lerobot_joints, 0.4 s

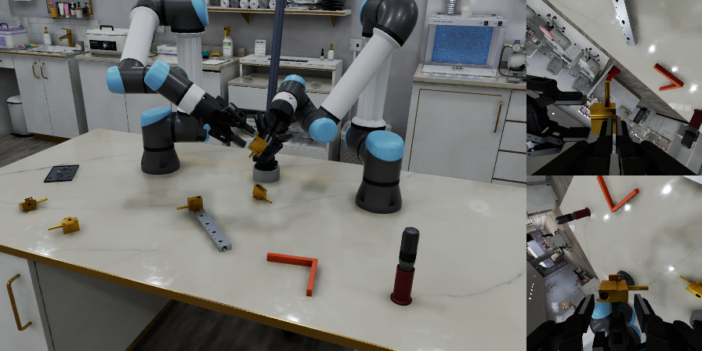R joints 23 2 114 124 36 40, 374 73 287, -25 77 -58, -34 -64 -69, 55. L joints 57 -2 146 197 142 -110, 323 121 264, 93 2 -37, -25 77 -58, 4. Camera 1453 545 674, -86 -33 -39, -36 93 1
{"right_j1.pos": 23.4, "right_j2.pos": 2.0, "right_j3.pos": 114.3, "right_j4.pos": 123.7, "right_j5.pos": 36.2, "right_j6.pos": 40.4, "right_grip.pos": 64, "left_j1.pos": 56.9, "left_j2.pos": -2.2, "left_j3.pos": 146.0, "left_j4.pos": 196.9, "left_j5.pos": 142.3, "left_j6.pos": -110.3, "left_grip.pos": 4}

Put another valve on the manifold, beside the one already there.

{"right_j1.pos": 25.1, "right_j2.pos": 4.2, "right_j3.pos": 114.6, "right_j4.pos": 128.1, "right_j5.pos": 36.1, "right_j6.pos": 42.6, "right_grip.pos": 64, "left_j1.pos": 57.0, "left_j2.pos": -2.2, "left_j3.pos": 146.0, "left_j4.pos": 197.2, "left_j5.pos": 142.4, "left_j6.pos": -110.4, "left_grip.pos": 0}
